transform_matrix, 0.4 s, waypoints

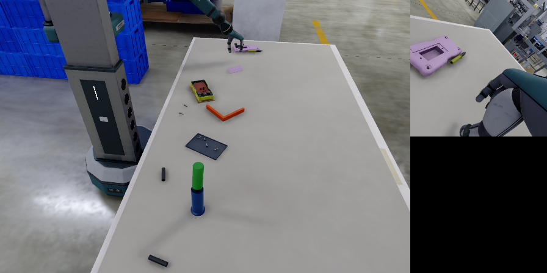R 320 -694 832, 3 1 -100, 29 -96 0, 31, tips 15 15 124, 15 78 126, 6 44 74. Base. Camera -1301 -726 1551, 74 10 -66, 13 -99 0
matrix: 0.957 0.289 0.030 0.320 0.289 -0.957 0.006 -0.694 0.031 0.003 -1.000 0.832; gripper: 0.031; thumb: 0.015 0.015 0.124; index: 0.015 0.078 0.126; middle: 0.006 0.044 0.074
base: 0.000 0.000 0.000

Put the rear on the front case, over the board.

matrix: 0.957 0.288 0.030 0.320 0.288 -0.958 0.006 -0.694 0.030 0.003 -1.000 0.832; thumb: 0.015 0.015 0.125
base: 0.087 0.000 0.000
